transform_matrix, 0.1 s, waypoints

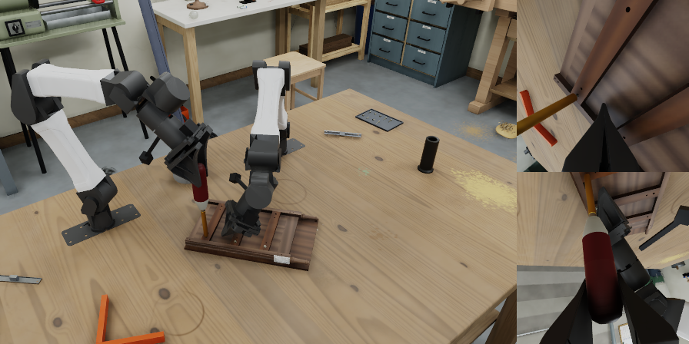R 300 -112 209, 56 44 -71, -61 79 0, 35. L 316 -70 32, -10 -58 -81, 41 71 -57, 0. Camera 1027 -464 782, -67 47 -58, 59 81 -2
right matrix: -0.558 -0.614 0.558 0.300 -0.433 0.789 0.435 -0.112 -0.708 0.001 -0.706 0.209; gripper: 0.035
left matrix: -0.906 0.412 -0.103 0.316 0.390 0.714 -0.581 -0.070 -0.166 -0.566 -0.807 0.032; gripper: 0.000

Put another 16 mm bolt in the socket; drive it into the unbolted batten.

right matrix: -0.558 -0.611 0.561 0.300 -0.431 0.792 0.433 -0.112 -0.709 0.000 -0.705 0.208; gripper: 0.030
left matrix: -0.906 0.412 -0.102 0.315 0.390 0.714 -0.581 -0.070 -0.166 -0.566 -0.807 0.032
